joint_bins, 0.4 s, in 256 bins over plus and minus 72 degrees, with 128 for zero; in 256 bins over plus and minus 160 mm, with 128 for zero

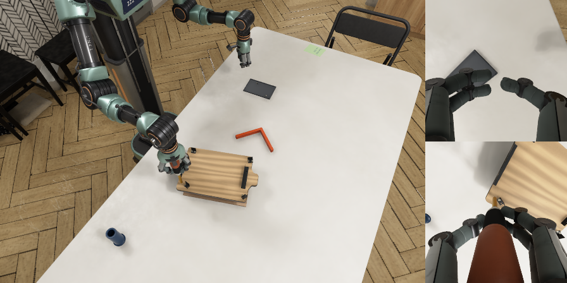R joints 21 28 80 28 -101 -56, 519 -427 214, 2 2 -100, 63 78 2, 18, tips 0 -22 145, 12 14 146, -12 13 146. L joints 1 3 100 3 -101 -40, 423 254 135, 0 1 -100, -76 66 1, 11, tips 0 14 130, 12 -14 131, -12 -14 131. Torso joints 869. Base. Camera 909 -742 1088, -32 45 -83, 85 52 -5

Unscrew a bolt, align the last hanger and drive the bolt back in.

128 128 130 126 127 204 8 128 128 128 128 128 128 128 128 128 128 128 128 128 128 128 22 128 128 128 128 128 128 128 128 128 128 128 128 128
